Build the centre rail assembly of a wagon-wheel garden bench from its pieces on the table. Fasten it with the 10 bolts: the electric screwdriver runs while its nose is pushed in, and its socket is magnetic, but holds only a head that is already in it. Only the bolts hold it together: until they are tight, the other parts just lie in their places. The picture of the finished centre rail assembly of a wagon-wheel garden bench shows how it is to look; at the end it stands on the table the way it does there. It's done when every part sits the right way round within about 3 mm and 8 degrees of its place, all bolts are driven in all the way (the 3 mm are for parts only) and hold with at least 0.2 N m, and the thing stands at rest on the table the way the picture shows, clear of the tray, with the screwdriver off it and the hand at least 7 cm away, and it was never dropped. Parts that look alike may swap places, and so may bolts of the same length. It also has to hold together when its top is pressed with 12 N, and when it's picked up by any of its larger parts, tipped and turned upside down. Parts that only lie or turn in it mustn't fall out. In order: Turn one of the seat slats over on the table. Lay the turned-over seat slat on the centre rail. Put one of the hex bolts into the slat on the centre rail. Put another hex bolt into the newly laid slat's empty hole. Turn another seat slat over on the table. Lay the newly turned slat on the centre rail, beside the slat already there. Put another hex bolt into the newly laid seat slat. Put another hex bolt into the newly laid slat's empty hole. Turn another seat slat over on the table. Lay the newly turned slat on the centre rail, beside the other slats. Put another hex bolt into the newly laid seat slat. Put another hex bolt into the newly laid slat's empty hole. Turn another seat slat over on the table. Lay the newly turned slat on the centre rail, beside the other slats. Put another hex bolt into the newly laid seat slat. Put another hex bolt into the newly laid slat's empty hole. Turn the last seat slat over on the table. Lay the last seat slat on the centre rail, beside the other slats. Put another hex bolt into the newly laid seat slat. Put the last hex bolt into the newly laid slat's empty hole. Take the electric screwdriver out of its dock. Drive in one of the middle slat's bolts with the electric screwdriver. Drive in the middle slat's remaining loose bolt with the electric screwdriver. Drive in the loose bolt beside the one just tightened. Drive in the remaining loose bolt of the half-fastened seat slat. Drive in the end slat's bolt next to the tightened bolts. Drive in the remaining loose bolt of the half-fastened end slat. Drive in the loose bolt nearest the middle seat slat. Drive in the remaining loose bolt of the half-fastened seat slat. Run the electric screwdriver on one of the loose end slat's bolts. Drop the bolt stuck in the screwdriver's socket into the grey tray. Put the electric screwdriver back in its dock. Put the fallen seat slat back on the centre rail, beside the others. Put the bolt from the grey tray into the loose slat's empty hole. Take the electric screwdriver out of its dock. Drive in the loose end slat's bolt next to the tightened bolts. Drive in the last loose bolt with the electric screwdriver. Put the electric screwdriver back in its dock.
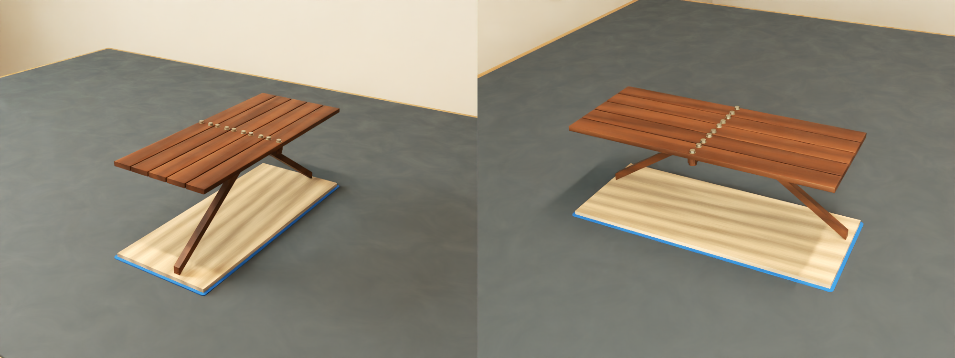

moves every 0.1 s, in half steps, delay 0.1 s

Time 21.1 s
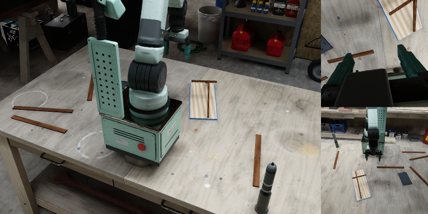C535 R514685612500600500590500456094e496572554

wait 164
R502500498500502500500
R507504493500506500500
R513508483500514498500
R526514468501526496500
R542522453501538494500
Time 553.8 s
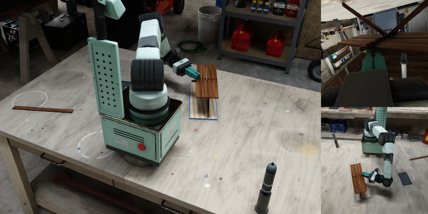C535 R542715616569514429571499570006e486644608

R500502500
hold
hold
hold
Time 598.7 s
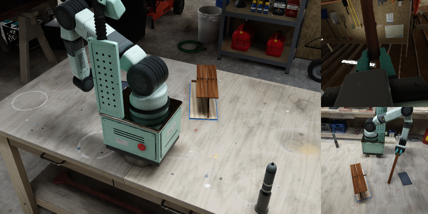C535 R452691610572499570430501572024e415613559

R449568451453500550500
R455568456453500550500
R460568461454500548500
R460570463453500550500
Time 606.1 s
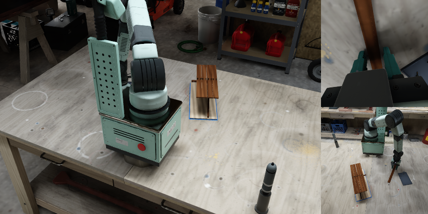C535 R448750605499600500430499572037e469613597

R500500500
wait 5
R500498500
R500496500
R500496500500500500463
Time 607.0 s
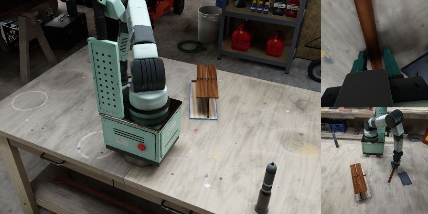C535 R448750605499600500430499571037e469613597

hold
hold
hold
hold
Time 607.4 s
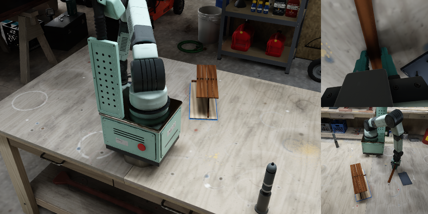C535 R448749605499600500430499571024e469612597

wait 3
R500498500
R502494500
R502488500
R500480500
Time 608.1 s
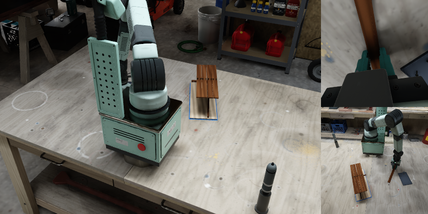C535 R448749605499600500430499571023e470611597

R500476500
R500476498
R500482498
hold
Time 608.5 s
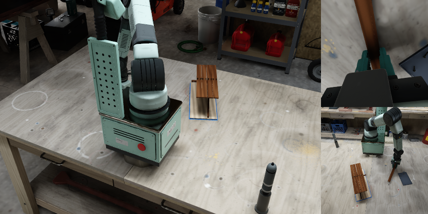C535 R448744604499600500430499571023e473608595

hold
hold
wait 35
R500496500
R500488500
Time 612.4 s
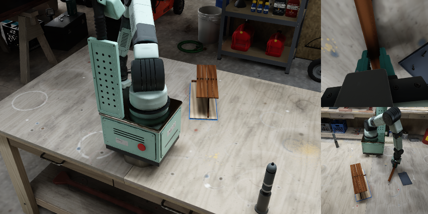C535 R448743604499600500430499571023e474608595

R504478499500504498500
R513464502499514496500
R525450505501526494500
R538442509500542492500
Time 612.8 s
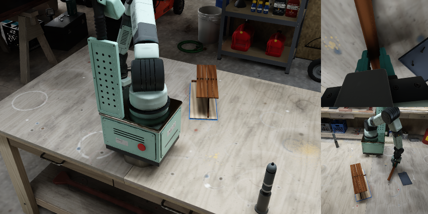C535 R449739604501600500433501574023e477604593

R549440509498552490500
R555440511496558489500
R560440515496560489500
R564442514496562491500
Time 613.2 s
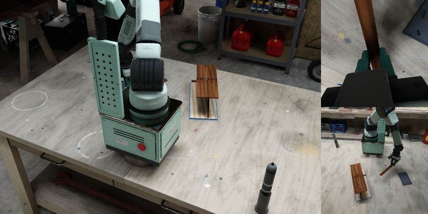C535 R460725607508600497468505595023e487593585

R568446513496562493500
R566456515495560497500
R567462517496562499500
R569466517498562500500
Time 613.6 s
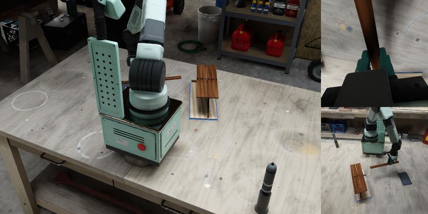C535 R474714610509599490512509599023e496588579

R567468519500562500500
R569472521500562502500
R570478523503562504500
R574484526505564503500
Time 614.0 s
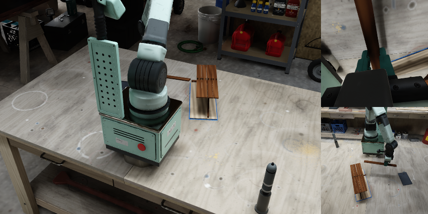C535 R486709614504599487549509586023e502586575

R573488528507562503500
R577490530509562502500
R581492529510562500500
R587500528512562500500
